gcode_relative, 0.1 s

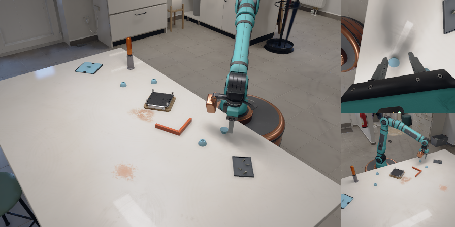R 372 573 817, 0 0 -100, 50 87 0, 56. Base. Camera 948 1628 1691, -22 -79 -57, -96 27 0

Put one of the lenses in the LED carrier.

G91 G1 X0.4 Y-1.4 Z0.8
